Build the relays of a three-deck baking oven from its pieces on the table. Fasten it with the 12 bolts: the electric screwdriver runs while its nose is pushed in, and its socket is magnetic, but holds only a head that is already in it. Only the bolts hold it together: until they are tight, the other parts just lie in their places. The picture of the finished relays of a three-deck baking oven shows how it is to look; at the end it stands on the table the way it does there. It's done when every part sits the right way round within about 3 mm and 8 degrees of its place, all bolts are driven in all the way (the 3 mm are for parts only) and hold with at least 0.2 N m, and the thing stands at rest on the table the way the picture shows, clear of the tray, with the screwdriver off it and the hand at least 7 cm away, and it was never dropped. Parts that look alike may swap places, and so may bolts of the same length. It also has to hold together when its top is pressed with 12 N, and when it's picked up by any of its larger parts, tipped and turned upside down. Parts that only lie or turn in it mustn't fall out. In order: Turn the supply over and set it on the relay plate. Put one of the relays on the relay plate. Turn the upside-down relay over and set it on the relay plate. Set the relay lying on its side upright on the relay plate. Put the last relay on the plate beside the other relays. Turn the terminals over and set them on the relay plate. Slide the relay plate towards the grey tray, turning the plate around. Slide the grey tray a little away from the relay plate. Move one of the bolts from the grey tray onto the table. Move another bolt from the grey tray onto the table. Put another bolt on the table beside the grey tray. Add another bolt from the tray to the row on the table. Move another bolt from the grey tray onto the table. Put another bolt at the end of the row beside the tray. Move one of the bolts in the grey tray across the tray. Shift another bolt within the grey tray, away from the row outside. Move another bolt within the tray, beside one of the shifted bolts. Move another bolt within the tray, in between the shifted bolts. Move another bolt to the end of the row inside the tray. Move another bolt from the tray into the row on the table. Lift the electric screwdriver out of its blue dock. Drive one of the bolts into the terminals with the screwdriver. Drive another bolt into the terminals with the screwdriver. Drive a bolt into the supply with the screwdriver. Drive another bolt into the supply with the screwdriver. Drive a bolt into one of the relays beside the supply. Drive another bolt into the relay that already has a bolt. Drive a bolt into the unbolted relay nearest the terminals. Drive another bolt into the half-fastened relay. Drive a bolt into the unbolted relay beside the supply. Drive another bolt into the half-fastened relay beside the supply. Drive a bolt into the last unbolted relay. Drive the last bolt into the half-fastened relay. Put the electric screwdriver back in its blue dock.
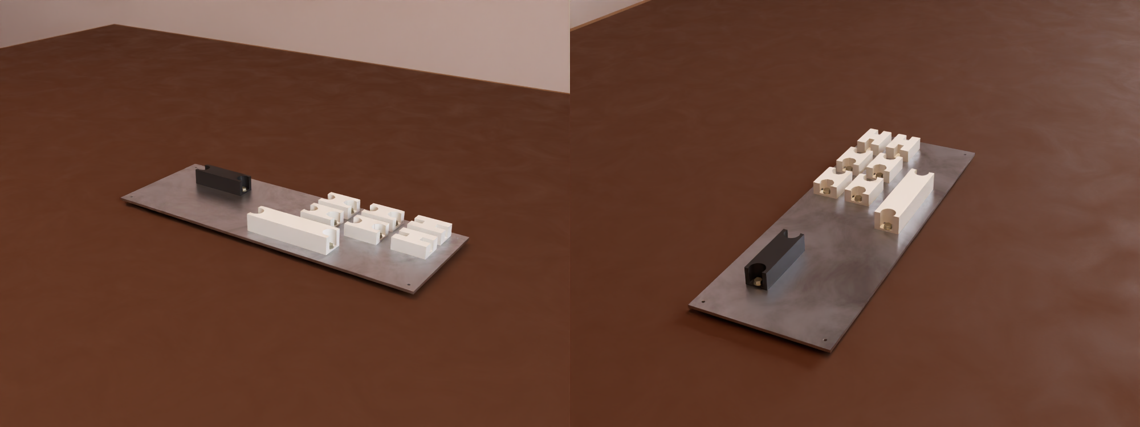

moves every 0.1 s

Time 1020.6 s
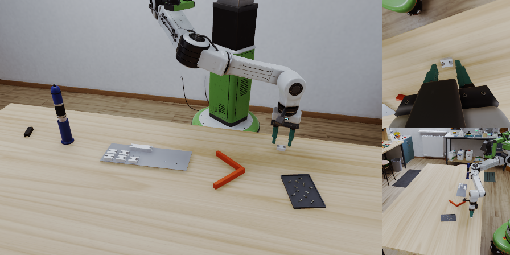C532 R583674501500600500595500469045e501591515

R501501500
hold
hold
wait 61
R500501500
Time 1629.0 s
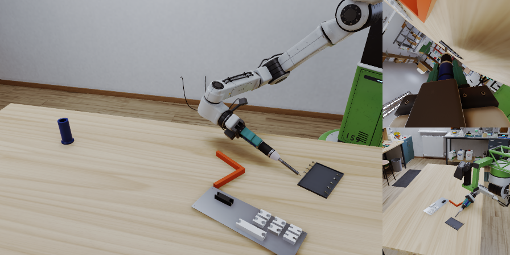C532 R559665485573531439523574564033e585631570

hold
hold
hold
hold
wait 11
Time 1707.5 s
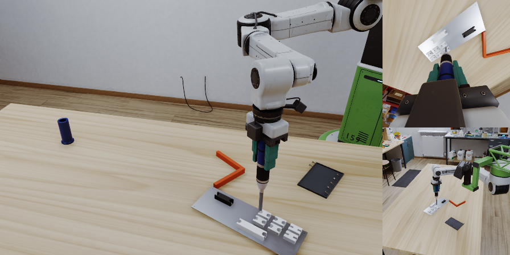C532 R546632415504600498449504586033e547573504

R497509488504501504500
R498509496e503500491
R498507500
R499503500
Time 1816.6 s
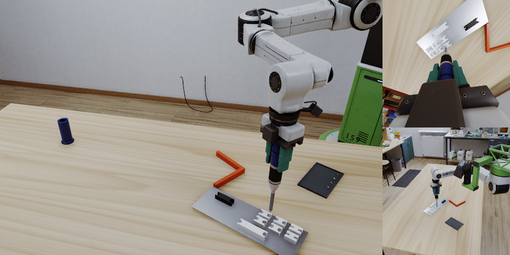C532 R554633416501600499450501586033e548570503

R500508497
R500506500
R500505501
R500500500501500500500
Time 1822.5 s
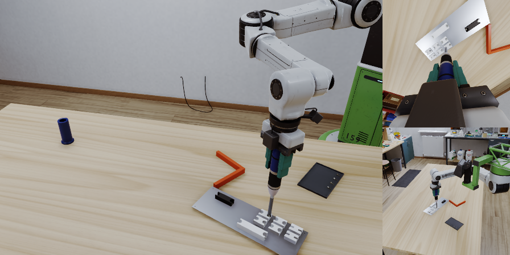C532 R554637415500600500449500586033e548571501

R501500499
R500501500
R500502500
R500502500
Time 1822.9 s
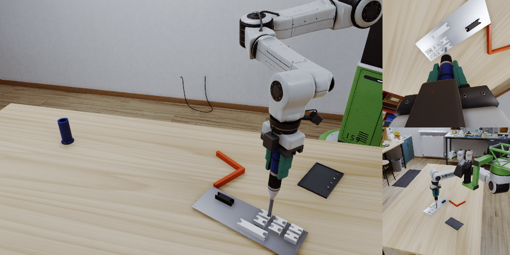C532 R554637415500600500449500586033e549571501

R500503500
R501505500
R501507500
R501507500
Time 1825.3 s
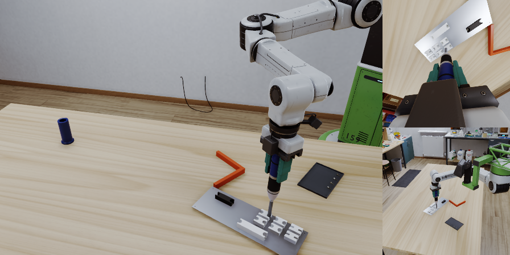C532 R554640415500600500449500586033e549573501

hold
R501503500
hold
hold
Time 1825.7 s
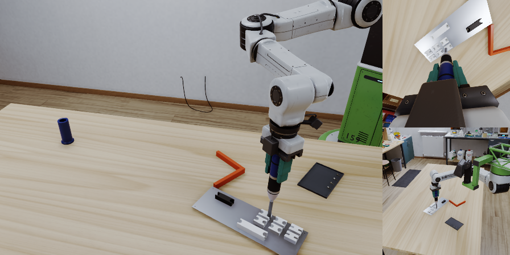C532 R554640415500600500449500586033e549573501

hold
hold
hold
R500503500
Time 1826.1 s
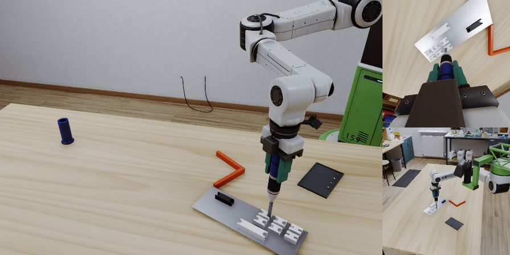C532 R554640415500600500449500586033e549573501

hold
hold
R501504500
hold
hold
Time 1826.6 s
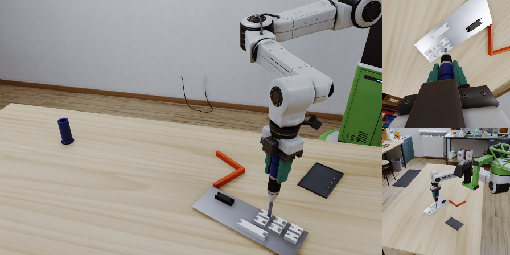C532 R554640415500600500449500586033e549573500

hold
hold
R500504500
hold
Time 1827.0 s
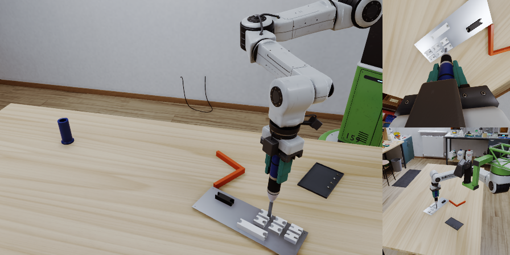C532 R554640415500600500449500586033e549573500

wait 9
R501503500
R502503499500500501500
R504502498501500502500
R507501496503500505500
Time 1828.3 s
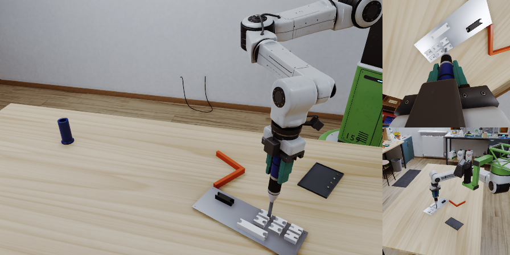C532 R555640414498600502449498586033e549573499

R510501493505500507500
R513501491506500508500
R514502491506500509500
R515504491506500510500e514494471
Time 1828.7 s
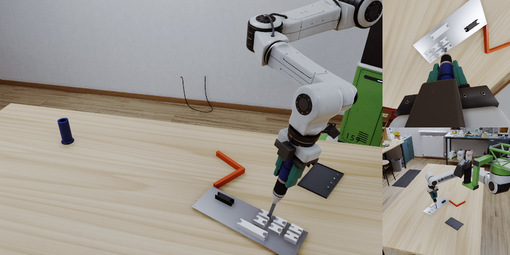C532 R560640411486598510450484585033e553571489

R515505490507500510500
R515506490507500510500
R514507490507500510500
R513507491507500509500
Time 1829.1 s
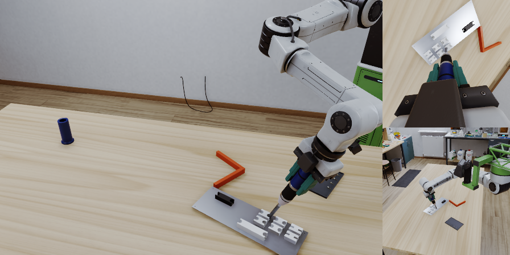C532 R566642407470593521454467582033e561569476

R512507492506500508500
R510505494504500507500
R508502495503500505500
R506497496502500502500
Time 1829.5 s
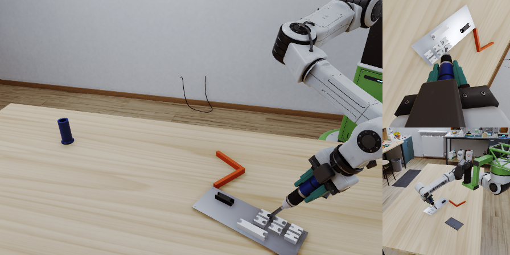C532 R570644404460587528459455579033e569571467

R504491499
R503485504498501498500e493489506
R502481509495502496500
R502479516492504493500
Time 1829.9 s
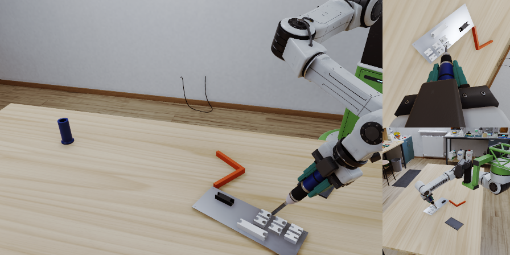C532 R571639405463589526458459581033e566567469

R501480522489505491500
R500482527487505489500e466494549
R500486530486506488500
R500489532486507487500
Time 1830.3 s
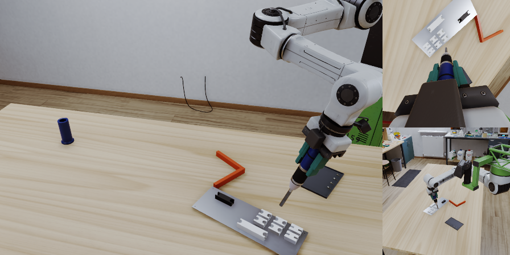C532 R572632416479597511460481590033e553566489

R499490532486507486500
R498495532487506485500
R498498532487506485500e487520565
R499500532487506485500
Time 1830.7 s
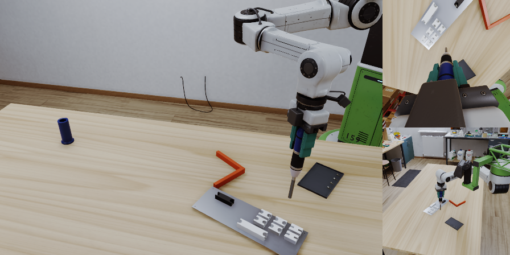C532 R571630429500600492468507594033e545573516

R500501532487507485500
R500505532488507484500
R500506532489506484500e512530563
R501508532489505484500
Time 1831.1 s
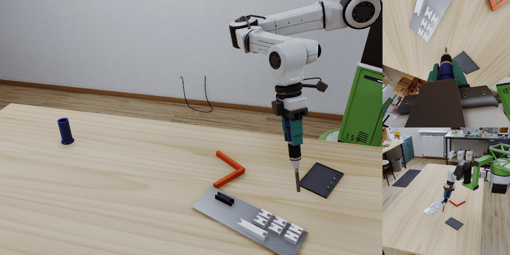C532 R571632443520594473481531593033e547585543

R502510531489505483500
R502513529490506483500
R502514528490505483500
R504516527490505483500e534530542
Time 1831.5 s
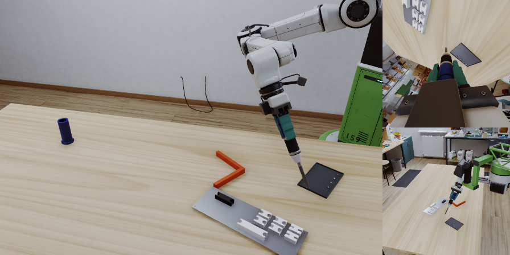C532 R572637455539581457498548588033e559600565

R504519527491505482500
R505520526491504482500
R505522525491503482500
R506525524492503481500
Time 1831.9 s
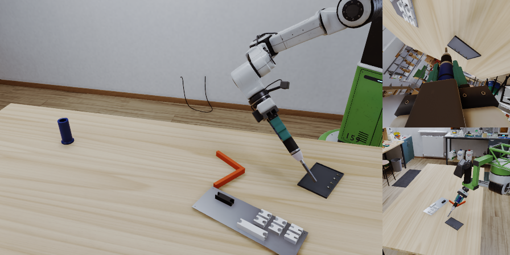C532 R574646466555562443518558580033e575612579

R506528522492503481500
R506529519492502483500
R506527516493502485500
R506525512495501487500
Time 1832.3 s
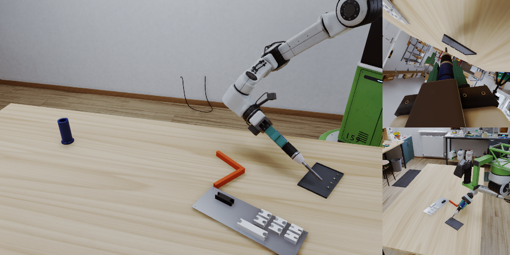C532 R577658474565539435535560572033e588622581

R505521507497501491500
R504515503499500495500
R502509501
R501506500
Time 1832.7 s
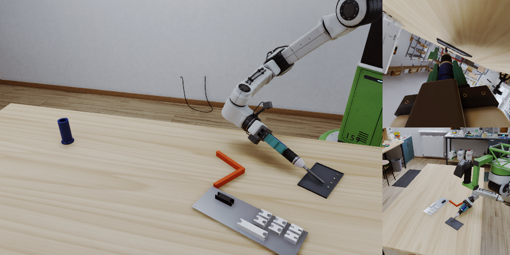C532 R578666476568532434541558570033e591626580

R501503500499500500500
hold
hold
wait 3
R500499500499500499500
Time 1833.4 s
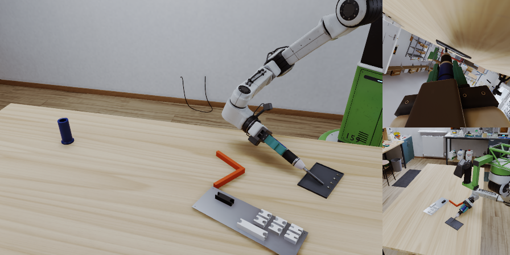C532 R578667476568532434541559570033e592627579

hold
hold
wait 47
R501500499
R502501498
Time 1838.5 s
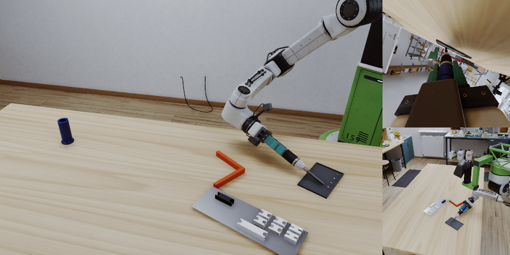C532 R578667476568531434541559570033e592627579

R503501497
R503501497
R503500497
R502500497
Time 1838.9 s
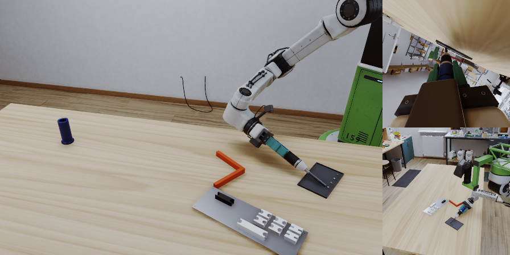C532 R580667475568530433541559569033e592628578

R502499497
R502500498
R503500499
R502499499
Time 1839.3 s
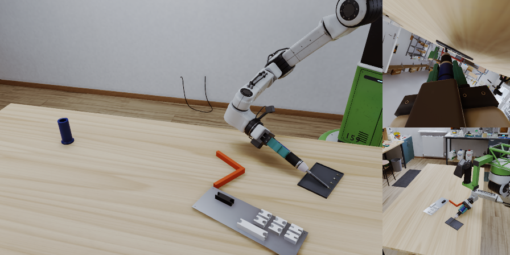C532 R581667474568530433541559569033e592628578

R502499498
R502499498
hold
hold
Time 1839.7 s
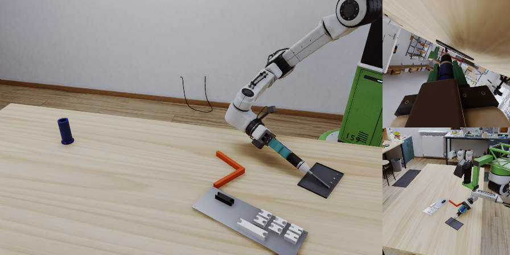C532 R581667473568531433541559569033e592628578

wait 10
R499498501
R497495502
R495493501
R493492497
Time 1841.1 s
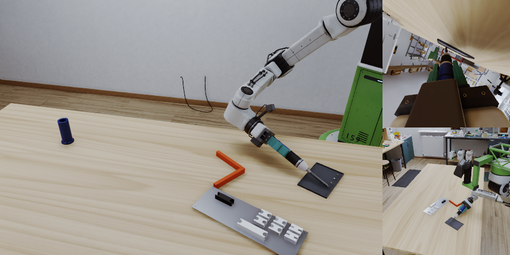C532 R580666473568531434541559570033e592628578

R493494495
R494496495
R495498497
hold
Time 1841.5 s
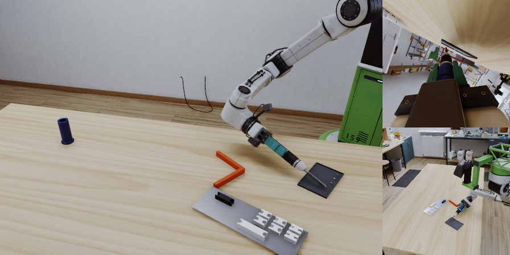C532 R577665471568531434541559570033e589627576

hold
hold
hold
hold
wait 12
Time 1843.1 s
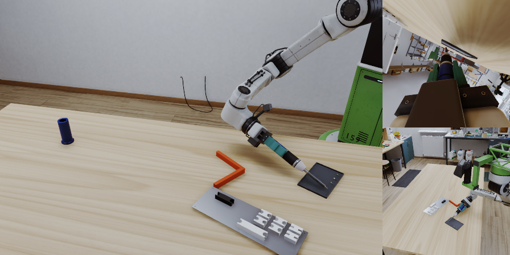C532 R577665471568531434541559570033e589627576

hold
hold
hold
hold
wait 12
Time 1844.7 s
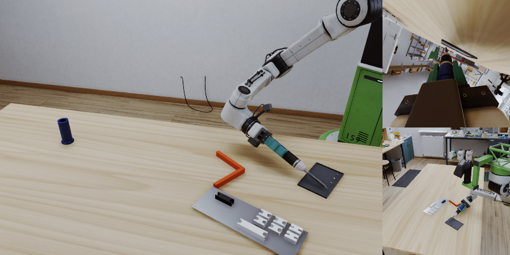C532 R577665471568531434541559570033e589627576

hold
hold
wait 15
R500497499
R499493498500500501500
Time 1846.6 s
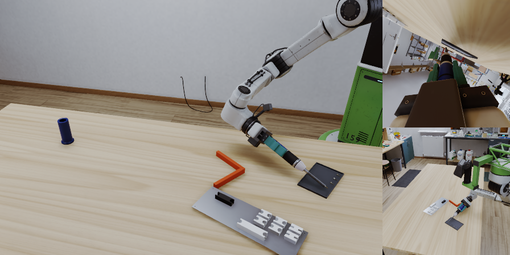C532 R577664471568531434541559570033e589627576

R496486494501499504500e489490501
R493479489503498508500
R489472482504497513500
R486467477505497516500
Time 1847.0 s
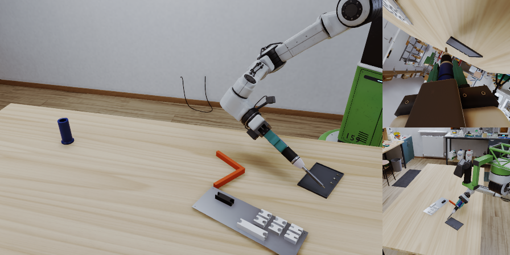C532 R573655465564545438529560574033e582621576

R484466472506496518500
R484468470506495519500
R485471467507494519500
R485474466507494519500
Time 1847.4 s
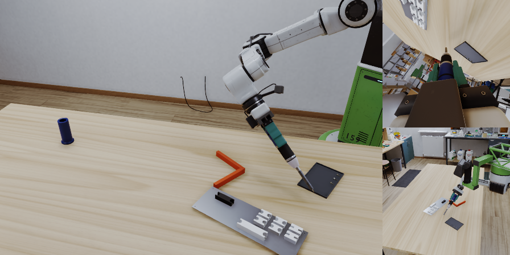C532 R567642452553568449506556582033e564608566

R487477465508493519500
R488480465508493518500e466459453
R488481463509492518500
R488482462509492518500
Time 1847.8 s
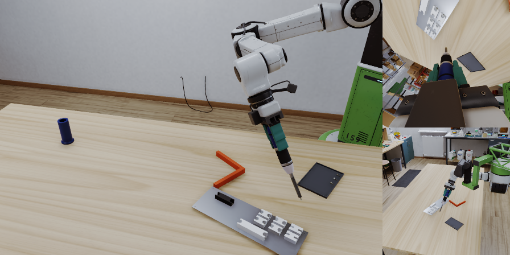C532 R561634437537586465483543589033e550591546

R489485461509491518500
R490488462510491517500
R491491461511491516500
R492494460511491516500
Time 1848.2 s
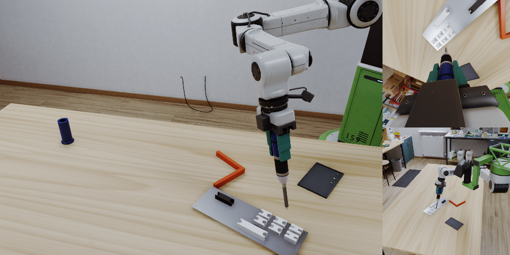C532 R557630420517597484462522590033e545577520

R493498463510491515500e510474438
R494502467510492513500
R495507475507494509500
R497511482505495506500
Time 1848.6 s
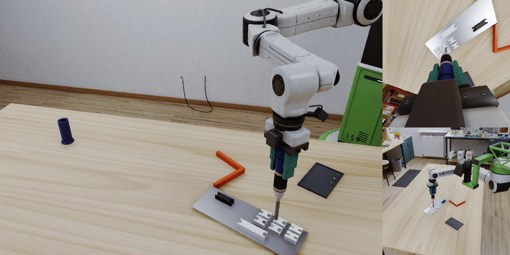C532 R555632407502600497451503587033e550569496

R497510492
R499508497501499501500
R500506500
R500503500
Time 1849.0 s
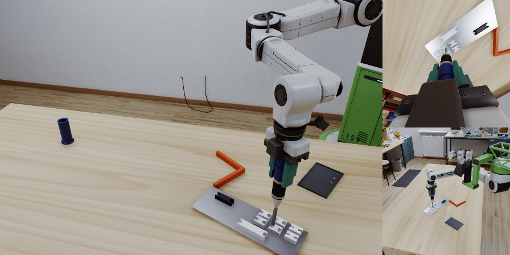C532 R555636406500600499449501586033e552570492

R500501501500500501500
hold
hold
hold
hold
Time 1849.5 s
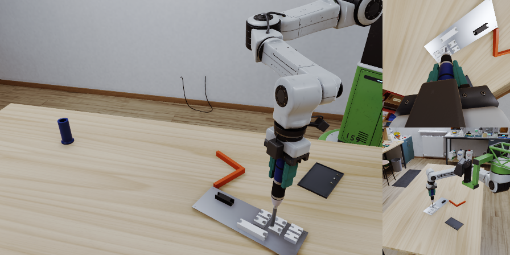C532 R554636406500600499449501586033e552570492

hold
hold
hold
hold
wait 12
